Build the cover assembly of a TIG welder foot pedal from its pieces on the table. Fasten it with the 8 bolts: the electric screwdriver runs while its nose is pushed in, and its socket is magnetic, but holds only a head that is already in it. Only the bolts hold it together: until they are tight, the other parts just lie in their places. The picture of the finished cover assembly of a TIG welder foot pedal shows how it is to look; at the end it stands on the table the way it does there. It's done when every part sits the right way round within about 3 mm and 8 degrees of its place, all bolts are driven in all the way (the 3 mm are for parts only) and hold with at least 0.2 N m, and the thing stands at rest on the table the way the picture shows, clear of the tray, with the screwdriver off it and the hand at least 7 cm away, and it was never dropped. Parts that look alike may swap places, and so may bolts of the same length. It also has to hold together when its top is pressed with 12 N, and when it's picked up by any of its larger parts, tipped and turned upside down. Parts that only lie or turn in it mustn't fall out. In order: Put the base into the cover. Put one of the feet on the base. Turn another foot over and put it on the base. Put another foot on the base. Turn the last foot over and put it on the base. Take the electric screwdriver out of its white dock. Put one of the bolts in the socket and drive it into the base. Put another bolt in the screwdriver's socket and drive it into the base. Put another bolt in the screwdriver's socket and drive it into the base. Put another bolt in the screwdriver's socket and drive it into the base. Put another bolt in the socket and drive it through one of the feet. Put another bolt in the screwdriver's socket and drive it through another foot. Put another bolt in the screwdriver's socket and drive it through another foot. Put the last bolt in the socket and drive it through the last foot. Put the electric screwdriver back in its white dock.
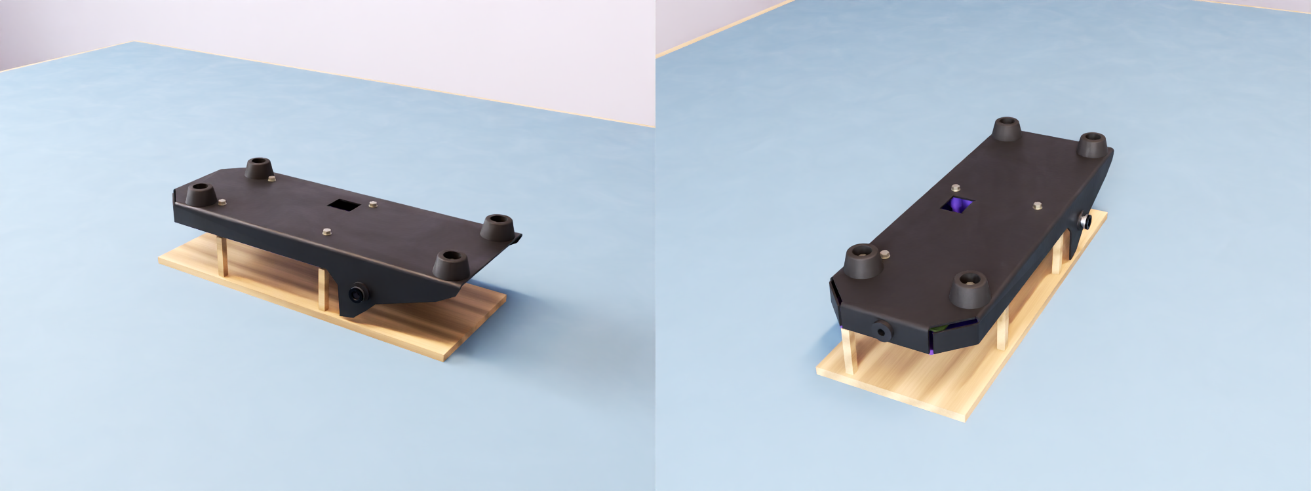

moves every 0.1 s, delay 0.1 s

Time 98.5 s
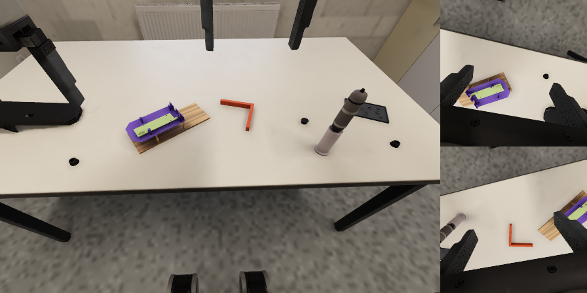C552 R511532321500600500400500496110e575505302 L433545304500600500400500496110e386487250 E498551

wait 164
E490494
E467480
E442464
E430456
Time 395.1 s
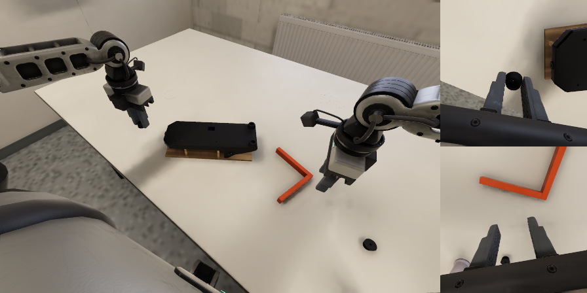C550 R563600302500600500546500589040e612524249 L446599352500600500586500448023e394539304 E527550

R533509464e523499460 L542495483500531500500
R533511464500500500500 L537501484499531500500
R531514465 L529507487499529500500
R529518467 L519511492500523500500
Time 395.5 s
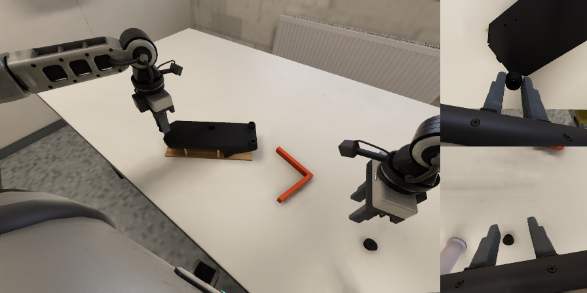C550 R578605284500600500546500589040e621525231 L464598345499600500549500413023e401544310 E527550

R524520472 L510514496500515499500
R516521482 L504514499500507499500
R509520491 L501512500
R504517497
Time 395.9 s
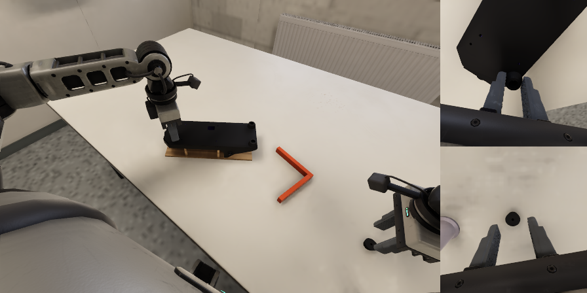C550 R586614276500600500545500589040e624529222 L466604344500600500536500407023e402546311 E527550

R501512499
L499500500
hold
hold
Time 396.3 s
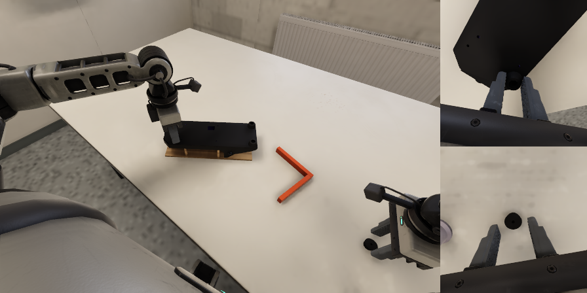C550 R586617276500600500546500589040e624530222 L466604344500600500536500407023e402546311 E527550

hold
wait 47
L501502500
L501504499
L500505499
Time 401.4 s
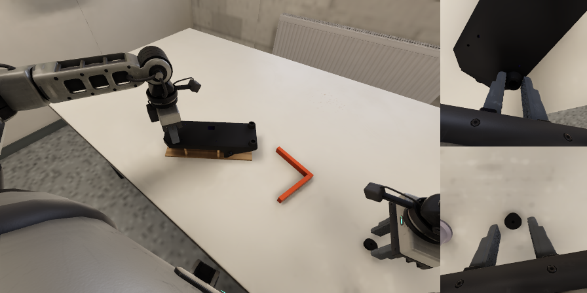C550 R586617276500600500546500589040e624530223 L467605344500600500537500407023e402546311 E527550

L500504499
hold
L500501500500500500514
L500501500500500500513
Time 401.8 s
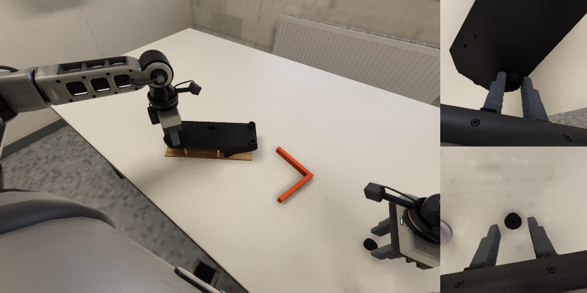C550 R586617276500600500546500589040e624530223 L466606344500600500537500407023e402547311 E527550

hold
hold
hold
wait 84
R499502500e499497503
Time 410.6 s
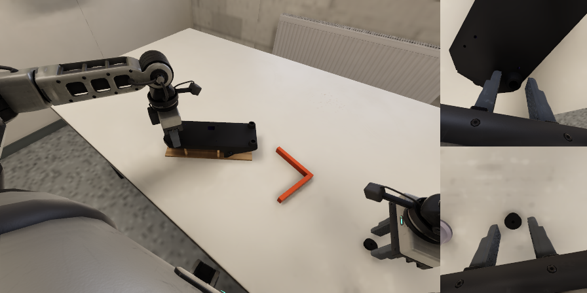C550 R586617276500600500546500589040e624530223 L466606344500600500537500407036e402547311 E527550

R498506501
R498508502
R498509501 L500501500
R499506501
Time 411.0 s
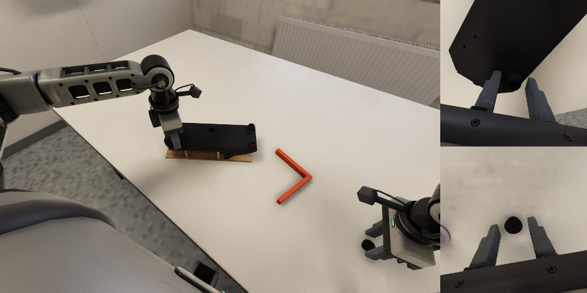C550 R585621276500600500546500589040e623533225 L466608344500600500537500407036e402547311 E527550

R500503500
hold
R500500500500500500460
hold
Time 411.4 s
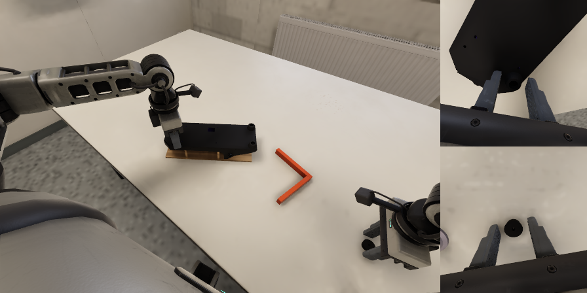C550 R585622276500600500546500589029e623533225 L466608344500600500537500407036e402547311 E527550

hold
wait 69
R500498500 L500498500
R500489500501500502500 L500490500
R498480502502500505500 L502481499499499498500
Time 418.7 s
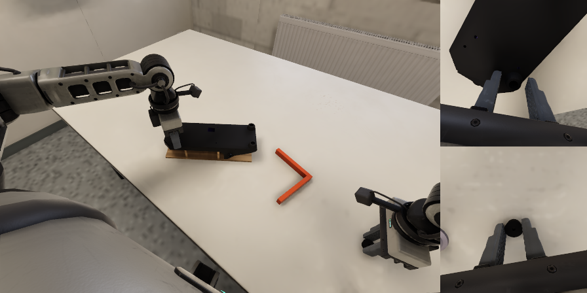C550 R585621276500600500546500589024e623533224 L466608343500600500537500407036e402547311 E527550

R491474506506500513500 L509477496495495490500
R484472511510500521500 L517478493490491483504
R479470517513500526500 L527480489486489479500
R474470521515500528500 L535481485484488477500
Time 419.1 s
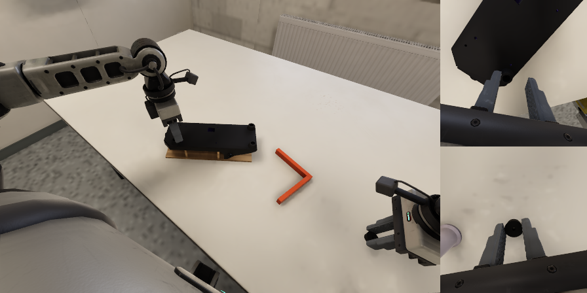C550 R579609281473595513545501589024e625531213 L473597341522597488544480413040e400544310 E527550

R472470524515500529500 L540483483483487476497
R470471525515500529500 L542484481482488477500
R468472526515500529500 L544486480480489478500
R468473526515500529500 L545487480479489478500
